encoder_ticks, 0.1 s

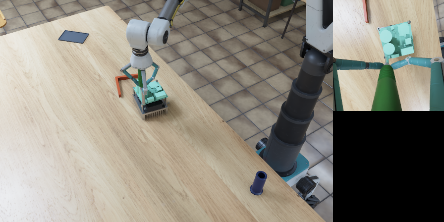R joints 67 50 -80 90 76 -85 -90, 594 -345 164, -5 -2 -100, -62 78 1, 21, tips 0 -19 165, 13 5 165, -17 7 166. Torso joints 487. Base. Camera 1096 591 1141, -38 -58 -72, -84 54 1
2808,2622,1142,3069,2910,1081,1029,21,0,-19,165,13,5,165,-17,7,166,487,0,0,2048

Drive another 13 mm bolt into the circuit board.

2809,2623,1141,3071,2909,1079,1030,6,0,-2,156,-3,-5,151,4,-9,151,487,0,0,2048
